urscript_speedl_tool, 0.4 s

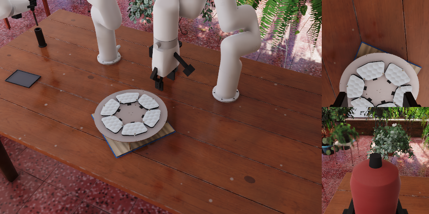R -674 745 1515, 34 26 90, 94 0 -35, 36. L 12 700 845, 0 100 0, -59 0 -81, 62. Camera 1015, 0 70 71, 100 0 0

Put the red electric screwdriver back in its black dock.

speedl(in_tool([-0.016, -0.027, 0.022, 0.08, 0.00, -0.02]), a=5) # right
rq_move(253) # right
speedl(in_tool([0.000, 0.000, 0.000, 0.00, 0.00, 0.00]), a=5) # left
rq_move(78) # left
